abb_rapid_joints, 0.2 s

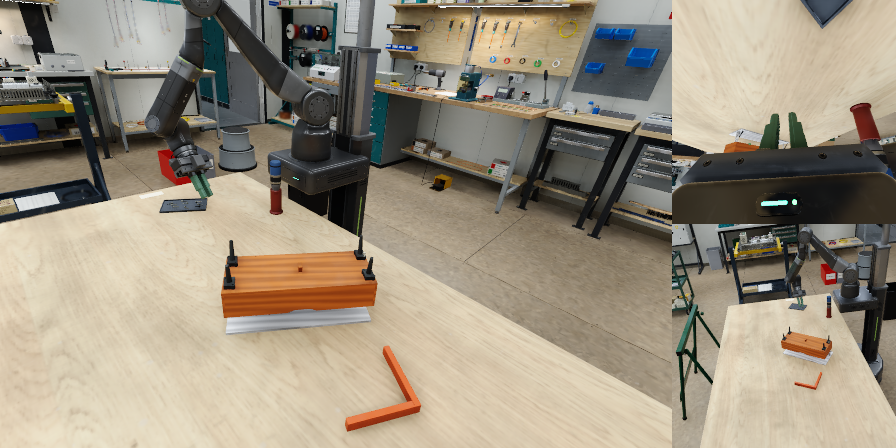R joints 19 57 92 40 58 24, 443 -56 99, -9 60 -79, -96 -28 -10, 13. Torso joints 533. Base. Camera 852 920 552, -63 -61 -48, -72 69 7
MoveAbsJ [18.7,56.6,91.9,39.5,58.3,23.8], vmax, fine, tool0;
g_MoveTo 12.7;
Set_torso [533.2];
Set_base [0.0,0.0,0.0];

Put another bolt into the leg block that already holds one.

MoveAbsJ [24.9,61.6,84.1,37.0,66.9,23.6], vmax, fine, tool0;
